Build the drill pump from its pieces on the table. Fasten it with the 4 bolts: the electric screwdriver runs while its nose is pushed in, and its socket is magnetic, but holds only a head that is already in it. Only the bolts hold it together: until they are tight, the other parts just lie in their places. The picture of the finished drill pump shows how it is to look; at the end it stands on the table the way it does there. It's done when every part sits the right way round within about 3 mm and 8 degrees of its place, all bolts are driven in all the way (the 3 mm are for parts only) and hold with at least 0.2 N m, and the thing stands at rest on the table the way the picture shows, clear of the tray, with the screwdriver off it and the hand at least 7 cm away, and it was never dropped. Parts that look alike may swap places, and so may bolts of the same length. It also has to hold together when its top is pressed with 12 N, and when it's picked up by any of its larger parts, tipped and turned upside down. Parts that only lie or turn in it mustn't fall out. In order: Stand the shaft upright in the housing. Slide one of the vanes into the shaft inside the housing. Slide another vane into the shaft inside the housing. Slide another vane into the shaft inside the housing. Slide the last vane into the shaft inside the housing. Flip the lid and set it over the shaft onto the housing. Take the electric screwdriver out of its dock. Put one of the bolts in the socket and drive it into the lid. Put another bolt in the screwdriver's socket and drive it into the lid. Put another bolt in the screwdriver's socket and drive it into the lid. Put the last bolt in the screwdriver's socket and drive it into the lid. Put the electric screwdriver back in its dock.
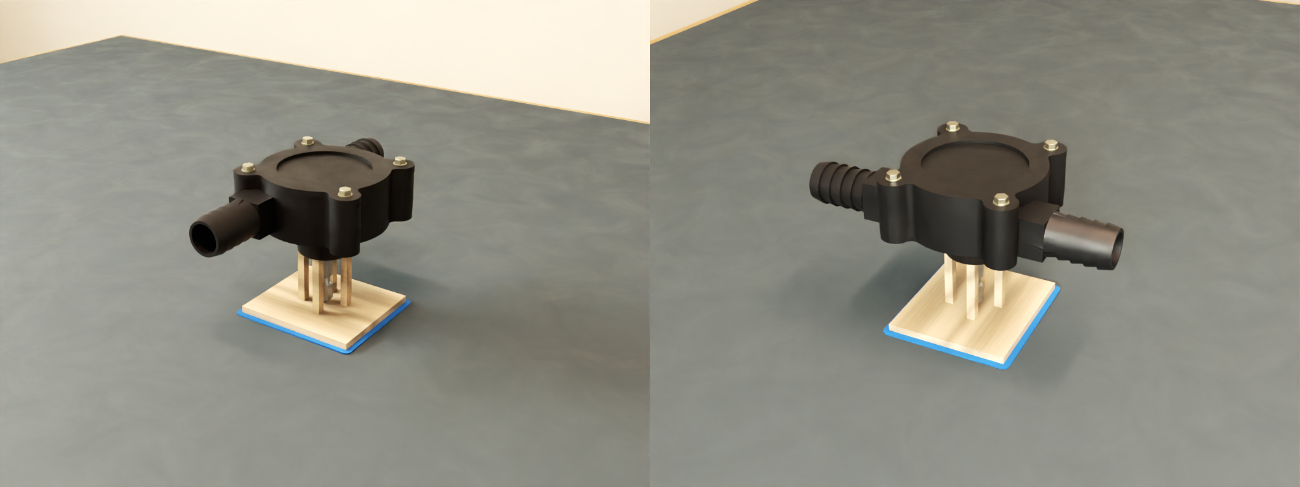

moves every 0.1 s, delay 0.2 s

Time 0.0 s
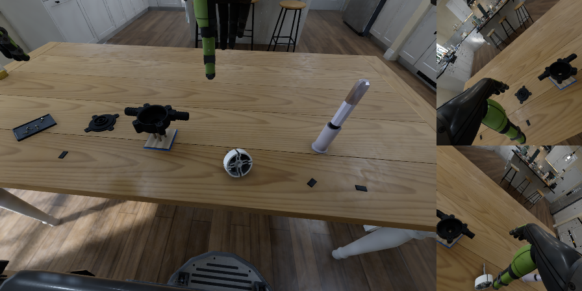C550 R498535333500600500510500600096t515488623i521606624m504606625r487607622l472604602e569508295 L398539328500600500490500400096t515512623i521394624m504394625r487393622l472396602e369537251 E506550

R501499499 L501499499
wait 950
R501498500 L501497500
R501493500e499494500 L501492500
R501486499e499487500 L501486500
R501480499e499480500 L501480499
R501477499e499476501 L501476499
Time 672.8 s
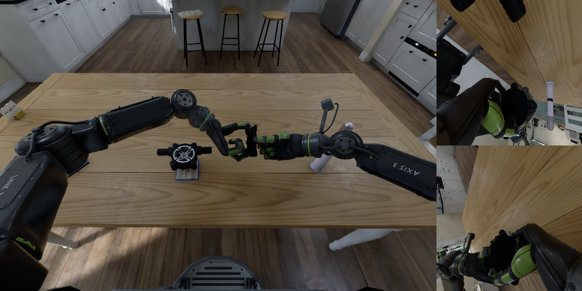C550 R525598337400499499499580560062t515494624i515599626m506543574r490540566l479539559e625571267 L524598336600502503500422562021t516478607i517428607m506455562r490457556l478458551e415572306 E500550

Rt500513503i501485503m500500497r500500498l500500498
Rt500522502i501476503r500500497
Rt500524502m500500497l501500497
Rm500500497r500500497
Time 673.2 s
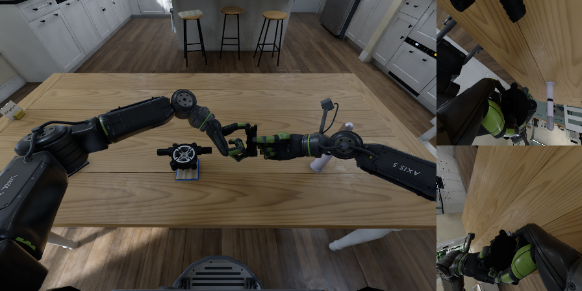C550 R525599337400499499499580560059t515496625i515596626m506543572r490541564l479539558e626571267 L524598336600502503500422562021t516478607i517428607m506455562r490457556l478458551e415572306 E500550

Rt500525501m500500497r500500497l501501498
Rt501525501m500500497l500500498
Rm500500497r499500497l500500498
Rm500500497l500500498
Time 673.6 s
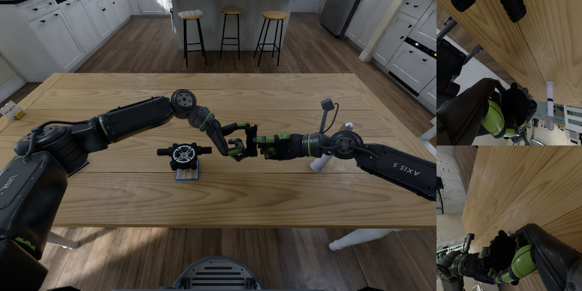C550 R525599337400499499499580560058t515496625i515596627m506543568r491541561l479540555e626571267 L524598336600502503500422562021t516478607i517428607m506455562r490457556l478458551e415572306 E500550

Rm500500497r500501497l500501498
Rt500513502i500489502m500500499r500500499l500500499
Rt500501500i500499500m500500502r500500501l500500501
Rt500498500i500502500
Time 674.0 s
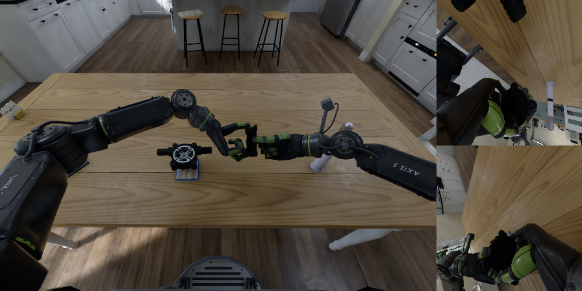C550 R525599337400499499499580560059t515496625i515596627m506543565r490541558l479540553e626571267 L524598336600502503500422562021t516478607i517428607m506455562r490457556l478458551e415572306 E500550

Rt500496500i500503499
Rt500496499
hold
hold
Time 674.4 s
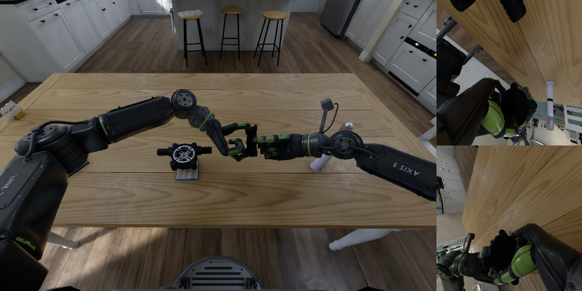C550 R525598337400499499499580560065t515491624i515599626m506543567r490541559l479540554e625571267 L524598336600502503500422562021t516478607i517428607m506455562r490457556l478458551e415572306 E500550

hold
Ri500501500
hold
Ri500501499
hold
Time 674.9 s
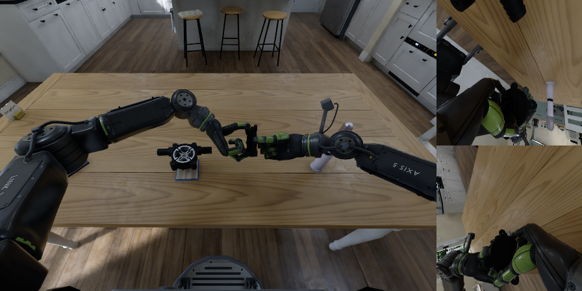C550 R525598337400499499499580560066t515491623i515599626m506543567r490541559l479540554e625571267 L524598336600502503500422562021t516478607i517428607m506455562r490457556l478458551e415572306 E500550

hold
hold
hold
hold
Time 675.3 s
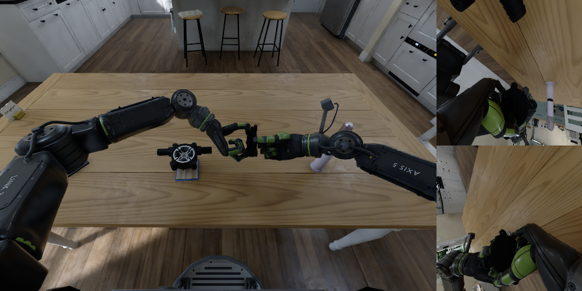C550 R525598337400499499499580560066t515490623i516599626m506543567r490541559l479540554e625571267 L524598336600502503500422562021t516478607i517428607m506455562r490457556l478458551e415572306 E500550

Ri501501499
hold
Lt502490497
hold
hold
hold
Ri500502499
hold
hold
Ri499502499
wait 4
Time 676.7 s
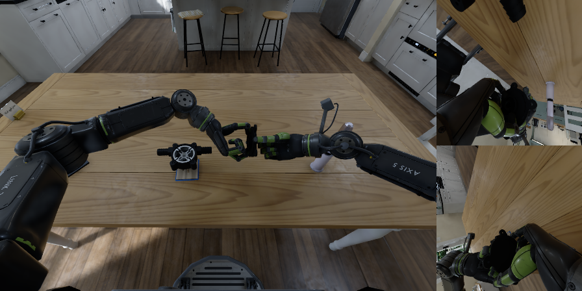C550 R525598337400499499499580560066t515491623i516599626m506543567r490541559l479540554e625571267 L524598336600502503500422562021t517478606i517428607m506455562r490457556l478458551e415572306 E500550

hold
hold
Ri501501499
Ri501501499
Ri501501499
Ri500502499
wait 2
Ri500501499
Ri500501499
Ri500501499
Ri500501499
Ri500501499
Ri500501499
Ri500501499
hold
Ri501500499
Ri501500499
Ri501500499
Ri500500499
Rt500509501i499503499m500500507r500500507l500499506
hold
Rr500500505
Rt500503501i500497501
Rt500511502i500486503m500500498r500500498l501500498
Rt501521501i501477503m500500497r500500497
Rt500524501i501475503m500500497l501500497
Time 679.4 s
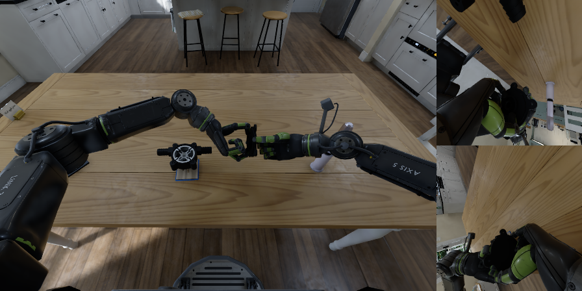C550 R525598337400499499499580560059t515497625i515600626m506543574r490540565l479539559e626571267 L524598336600502503500422562021t517478606i517428607m506455562r490457556l478458551e415572306 E500550

Rm500500497r500500497l501500497
Rm500500497r500500497
Rm500500497l500500498
Rm500500497r500500497l500500498
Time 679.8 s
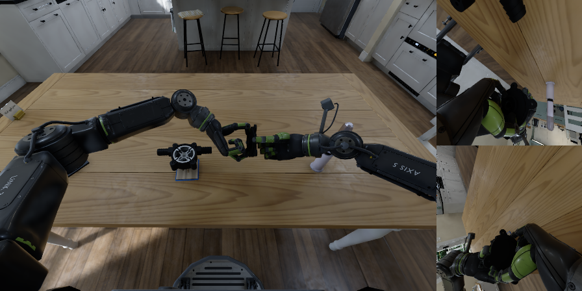C550 R525598337400499499499580560057t515498625i515598626m506544570r490540562l480539556e626571267 L524598336600502503500422562021t517478606i517428607m506455562r490457556l478458551e415572306 E500550

Rm500500497l500500498
Rm500500497r500501497l500501498
Rm500500497l500501498
Rr500501498
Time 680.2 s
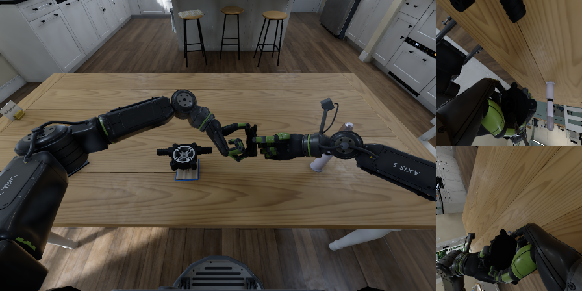C550 R525598337400499499499580560057t515498625i515598626m506544566r490540559l479540553e626571267 L524598336600502503500422562021t517478606i517428607m506455562r490457556l478458551e415572306 E500550

Rm500501498r500501498l500501499
hold
Rm500501499r499501499l500501499
Rr499502499
hold
Lt500491497
hold
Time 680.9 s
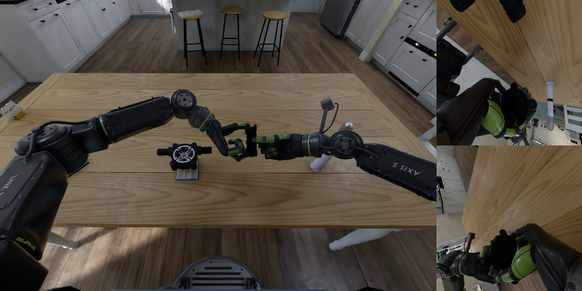C550 R525598337400499499499580560058t515498625i515598626m506545563r490543556l478542551e626571267 L524598336600502503500422562021t517478606i517428607m506455562r490457556l478458551e415572306 E500550

hold
hold
Lt501491498
hold
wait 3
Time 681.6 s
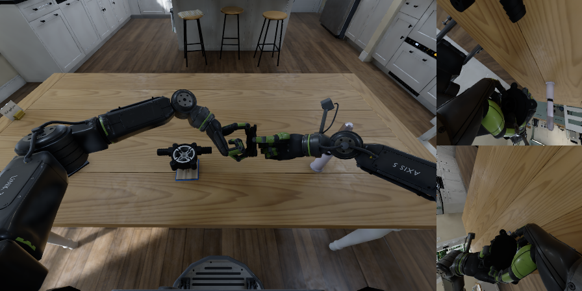C550 R525598337400499499499580560058t515499625i515598626m506545563r490543556l478542551e626571267 L524598336600502503500422562021t517478606i517428607m506455562r490457556l478458551e415572306 E500550

hold
hold
hold
hold
hold
hold
hold
hold
hold
hold
hold
hold
hold
hold
hold
Rt501523500
hold
hold
Rt501523501
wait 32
Lt500491497
hold
Lt500491498
hold
hold
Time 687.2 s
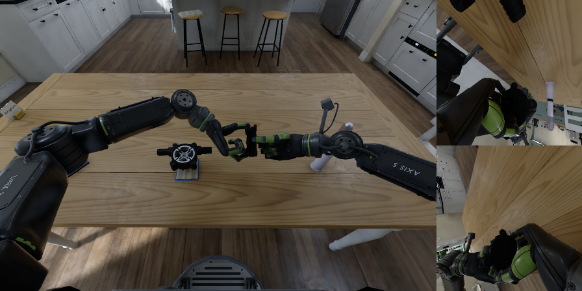C550 R525598337400499499499580560057t515499625i515597626m506545563r490543556l478542551e626571267 L524598336600502503500422563021t517478606i517428607m506455562r490457556l478458551e415572306 E500550

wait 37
Lt500495499i500505499
Lt501500500i500501500
Lt500502500i500498500
Lt499504500i500496500
Lt498506500i499494500m500501503r500501502l500501502
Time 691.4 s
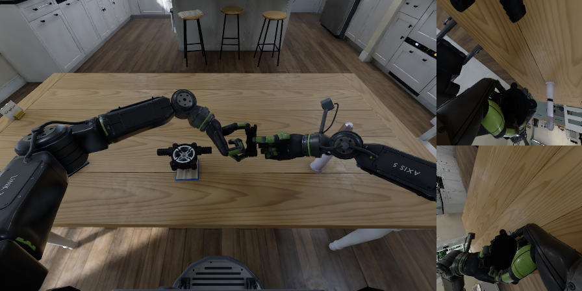C550 R525598337400499499499580560058t515499625i515597626m506545563r490543556l478542551e626571267 L524598336600502503500422563022t517479607i517427607m506455562r490457556l478458551e415572306 E500550

Lt498506501i499494501m500501506r500501505l500501504
Lt500503500i499494501r500501505l500501504
Lm500500506r500501506l500501504
Lt501501501i499496502m500500506r500501505l501501504
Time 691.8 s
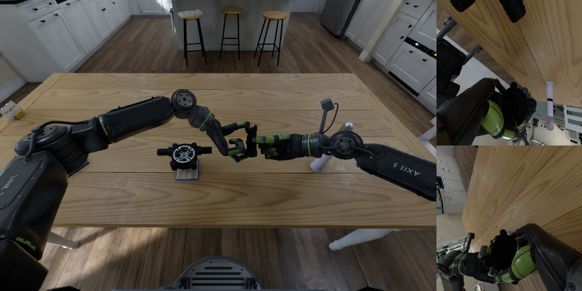C550 R525598337400499499499580560057t515499625i515597626m506545563r490543556l478542551e626571267 L524598336600502503500422562030t515485607i516422607m506456567r490458559l478459554e415572306 E500550

Lr500501504l501501503
L498499499t500503502i498498503m500500503l501501502
Ri501476502 L494500499r500500501l500501501
L487500499t500503503i499499503r500500501
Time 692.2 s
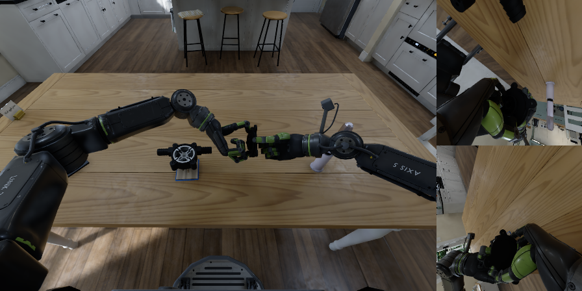C550 R525598337400499499499580560057t515499625i515597626m506545563r490543556l478542551e626571267 L524598336600502503500422562033t516485608i516418609m506456573r490460565l479460558e415572306 E500550

L477499499t500501501i500501501
R504498499i501478502 L467497499502502502500t500499500i500502500
R514497499 L459494498505504504500e475486491
R515497499500498497500e504494494 L457490500508507506500
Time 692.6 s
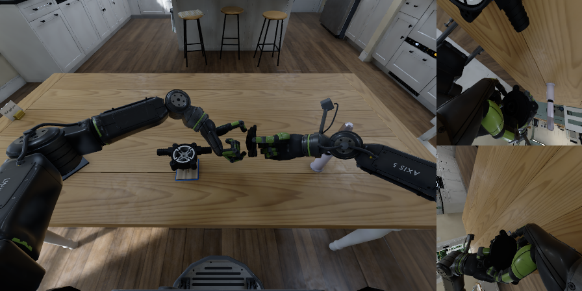C550 R525598337400499499498580560057t515498625i515597626m506545563r490543556l478542551e626570266 L517598336600502502500422562036t516488610i515418612m506456574r490460566l479461559e408572303 E500550

R505497500501494492500i500478502 L461488502511509508500i500501499
R494495502503491488500 L465487505513510509500
R486496502504490486500 L467489505512510509500
R481494503505490485500 L468489505513511509500
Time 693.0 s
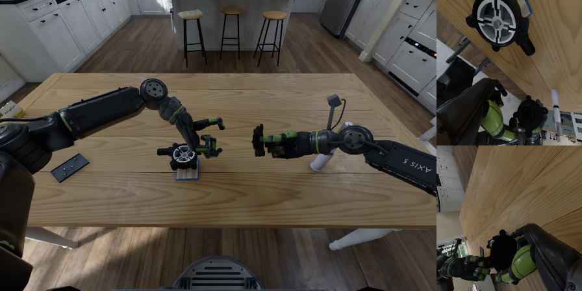C550 R529598337400507493501580561057t515498625i515597626m506545563r490543556l478542551e626568268 L500595337599513493514415550034t515487609i515420611m506456574r490460566l479461559e400563301 E500550

R477494503505490485500 L470490505513511509500
R475494503506490486500 L471490505513511509500
R475493504507490486500 L471490503512511509500
R474494503508490486500 L472489502512511508500
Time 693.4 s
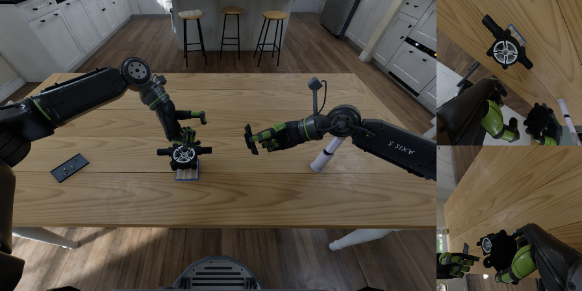C550 R521597338406529480508574567057t515498625i515597626m506545563r490543556l478542551e620567280 L486591339594528481533410529033t515487609i515420610m506456574r490460566l479461559e397556299 E500550

R473495502508490486500 L472488501513511508500
R472496501508491487500e475488530 L473488501513511508500
R472495500508491487500 L473489501512511508500e493487493
R473496500509491487500 L473491500512511508500
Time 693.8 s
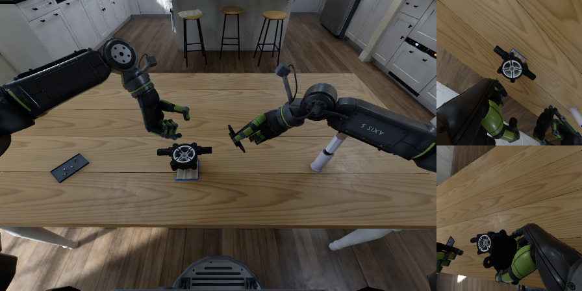C550 R511595339418550471512563576057t515498625i515597626m506545563r490543556l478542551e609563293 L473587340586544473547412506033t515487609i515420610m506456574r490460566l479461559e394551296 E500550

R473497501510491487500 L473489500513511508500
R474498501510491487500 L473491500512511509500
R474499501510491487500 L472493499512511509500
R474500501510492487500 L472494499512511509500
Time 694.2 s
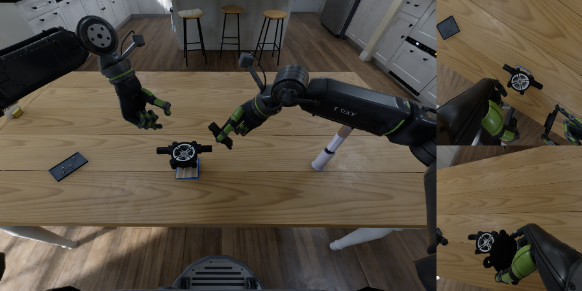C550 R499593340434569469512550586057t515498625i515597626m506545563r490543556l478542551e597556303 L461582340574559469556420481033t515487609i515420610m506456574r490460566l479461559e390544292 E500550

R475501501510493487500 L472493500512511509500
R475502501510492487500 L472492500512510510500
R476503501510492487500 L473493499512510511500e489493487
R477504500511493487500 L474494497511510511500
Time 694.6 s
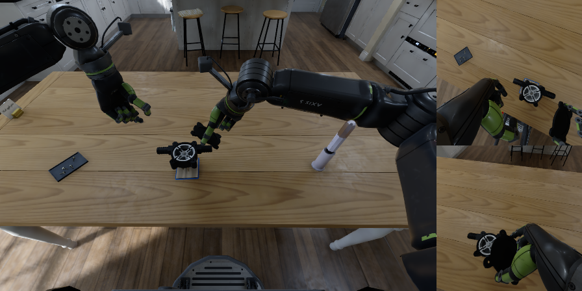C550 R489595341453584473509534594057t515498625i515597626m506545563r490543556l478542551e582550311 L448580340560574470562433458033t515487609i515420610m506456574r490460566l479461559e385542286 E500550

R477505500511493487500 L474496497511510511500
R478509501510494487500 L474497497511509511500
R478508502511494487500 L473494498511509512500
R479510501510494487500 L472494498511509513500
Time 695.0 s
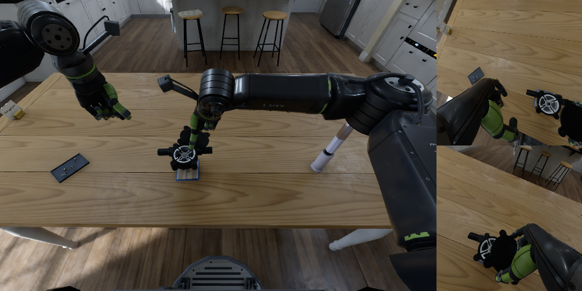C550 R479600342474595483503518598057t515498625i515597626m506545563r490543556l478542551e566547315 L435581340543587476563453439033t515487609i515420610m506456574r490460566l479461559e380543279 E500550

R481512501510494487500 L471495499510509513500
R485514500508495489500 L470496499510509513500
R492516500506497493500e480510500 L469497499510509513500
R498518500503498496500e490520500 L467496500509509512500
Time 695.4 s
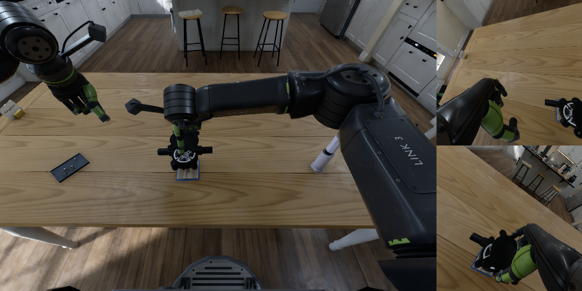C550 R471605343494600496496503600057t515498625i515597626m506545563r490543556l478542551e550545315 L421579340523596486561475424033t515487609i515420610m506456574r490460566l479461559e375544271 E500550

R501518500e496525500 L466494502508508511500e490505477
R501514499 L469494501506506509500
Re499508500 L476493500505504506500
R501502498501500500500 L485499498502502504500e496504489
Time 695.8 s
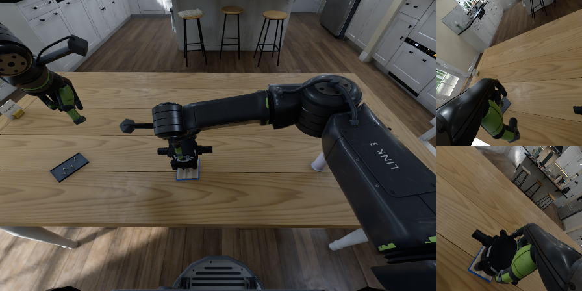C550 R470614344500600500494500600057t515498625i515597626m506545563r490543556l478542551e548554315 L406578341504600497553495415033t515487609i515420610m506456574r490460566l479461559e371546261 E500550

Re499502500 L494497498501501502500
Le500496498
hold
hold
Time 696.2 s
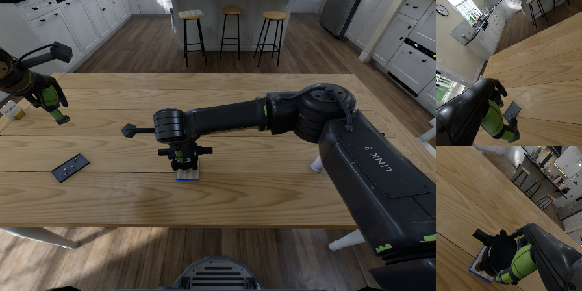C550 R470613344500600501494499600057t515498625i515597626m506545563r490543556l478542551e548554315 L400576341499600500550500413033t515487609i515420610m506456574r490460566l479461559e370546258 E500550

hold
hold
hold
hold
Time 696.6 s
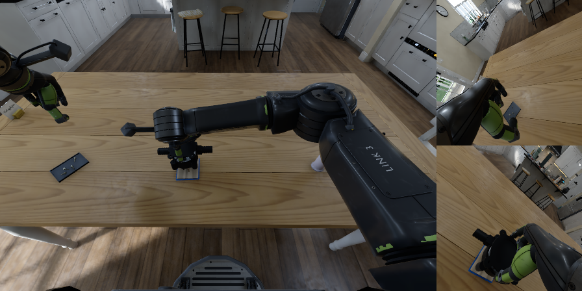C550 R470613344500600501494499600057t515498625i515597626m506545563r490543556l478542551e548554315 L400576341499600500550500414033t515487609i515420610m506456574r490460566l479461559e370545258 E500550

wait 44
R501499499500500501500
R502501498500499504500
R503502498500499506500
R503502499501499506500
R502503499501498505500
R502503499501499504500
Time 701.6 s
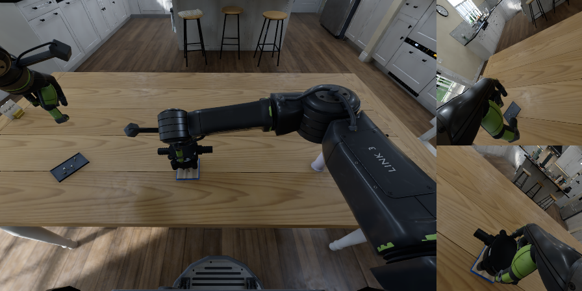C550 R470614344494600501493499600057t515498625i515597626m506545563r490543556l478542551e552555316 L400576341499600500550500414033t515487609i515420610m506456574r490460566l479461559e370545258 E500550

R501503498
R501503499500500501500
R501503500
R502502500
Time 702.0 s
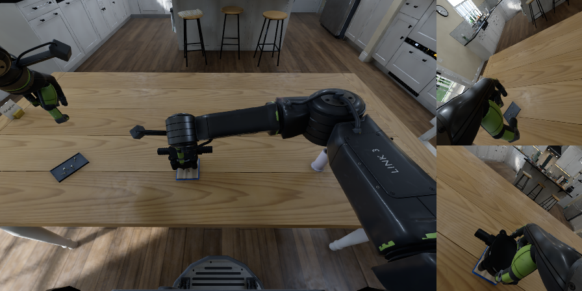C550 R470616344489599502492497600057t515498625i515597626m506545563r490543556l478542551e554557315 L400576341499600500550500414033t515487609i515420610m506456574r490460566l479461559e370545258 E500550

R502502499t500523500
R501502498
hold
R501500499t501523501
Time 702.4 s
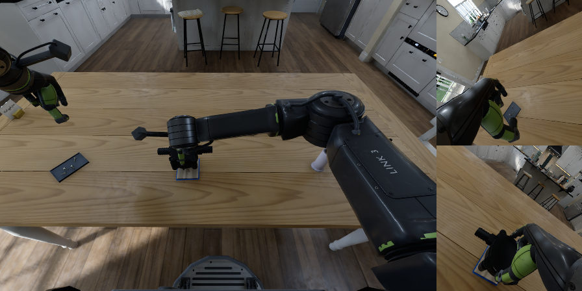C550 R470617344489599501492498600057t515498625i515597626m506545563r490543556l478542551e554558315 L400576341499600500550500414033t515487609i515420610m506456574r490460566l479461559e370545258 E500550

hold
R502500499
hold
R502499499
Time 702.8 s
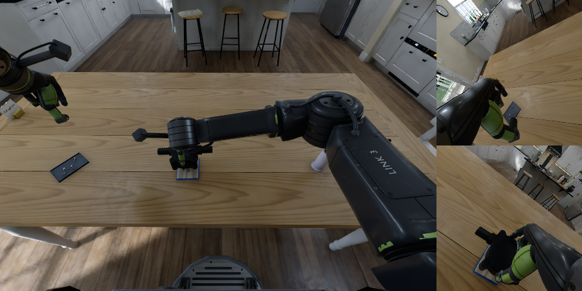C550 R470618344489599502492498600057t514498625i515596626m506545563r490543556l478542551e554558315 L400576341499600500550500414033t515487609i515420610m506456574r490460566l479461559e370545258 E500550

R502499499
hold
R501499499500500499500
R501500499500500497500
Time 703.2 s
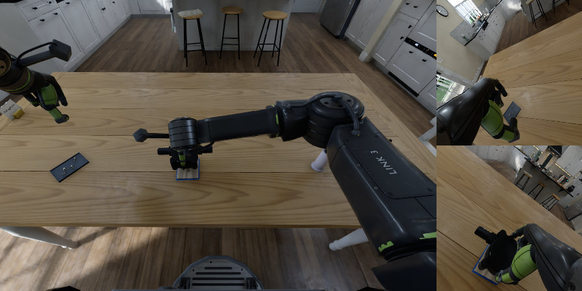C550 R471618344489599502492498600057t514498625i515597626m506545563r490543556l478542551e555558315 L400576341499600500550500414033t515487609i515420610m506456574r490460566l479461559e370545258 E500550

R500500499500500496500
R500500499501500495500
R499500499501500495500
R499500499500500496500
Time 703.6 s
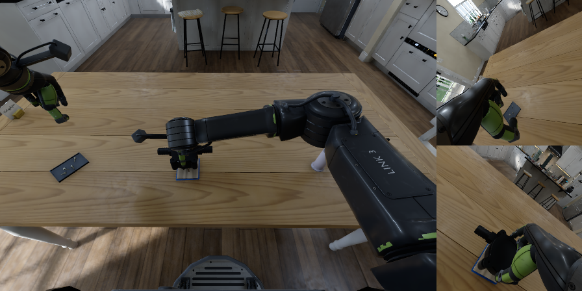C550 R471619344494600502492498600057t515498625i515597626m506545563r490543556l478542551e552557315 L400576341499600500550500414033t515487609i515420610m506456574r490460566l479461559e370545258 E500550

R499500499500500497500
R499501499500500497500e493506499
hold
Re498510499
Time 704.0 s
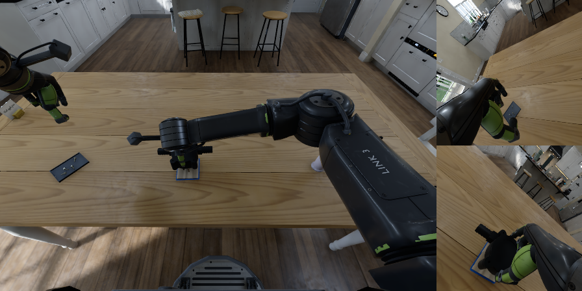C550 R470619344500600502492498600057t514498625i515596626m506545563r490543556l478542551e548558315 L400576341499600500550500414033t515487609i515420610m506456574r490460566l479461559e370545258 E500550

hold
hold
R501499499501500500500
hold
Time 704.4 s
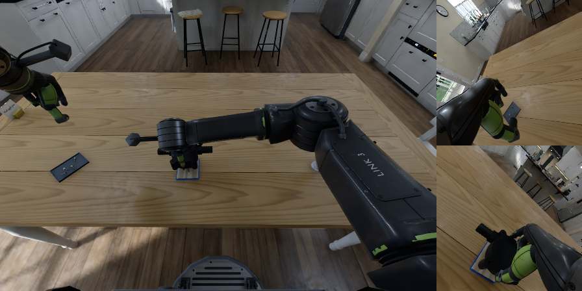C550 R470620344501600502492498600057t514498625i515596626m506545563r490543556l478542551e548560315 L400576341499600500550500414033t515487609i515420610m506456574r490460566l479461559e370545258 E500550

hold
hold
hold
hold
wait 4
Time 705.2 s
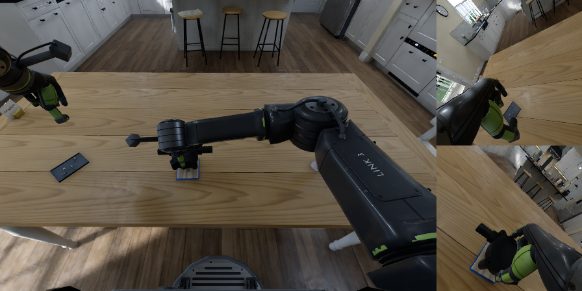C550 R470620344501600503492498600057t515499625i515596626m506545563r490543556l478542551e548560315 L400576341499600500550500414033t515487609i515420610m506456574r490460566l479461559e370545258 E500550

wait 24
Rt502523501
hold
hold
hold
hold
hold
hold
hold
hold
Rt501523500
hold
hold
Rt501523501
hold
Rt500522501i501479502
Rt500510501i500490502
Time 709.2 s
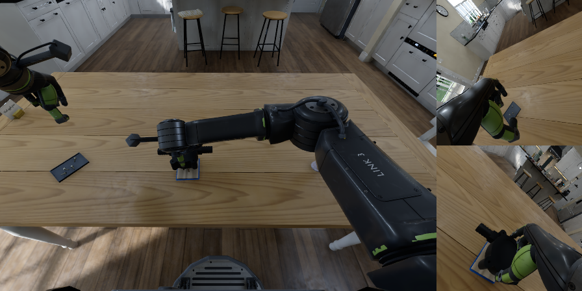C550 R470620344501600503492498600057t515499625i515596626m506545563r490543556l478542551e548560315 L400576341499600500550500414033t515487609i515420610m506456574r490460566l479461559e370545258 E500550

Rt500499500i500501500
Rt500497500i500502499
Rt500496500i500504499
Ri500503499
